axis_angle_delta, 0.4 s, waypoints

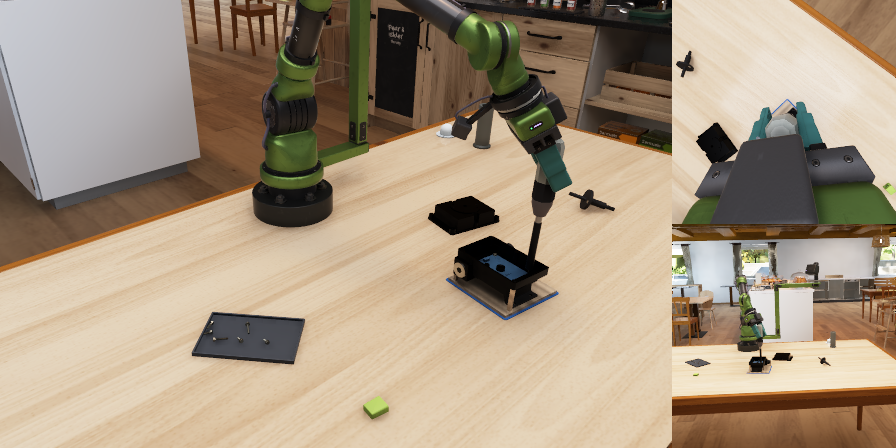R 509 105 216, 35 39 -85, 74 -67 0, 35. Camera 875 -647 553, -66 58 -48, 66 75 0

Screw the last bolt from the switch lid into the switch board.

position: 0.1 0.1 -0.3; rotation: -0.35 0.88 0.32 0.1; gripper: 2.5
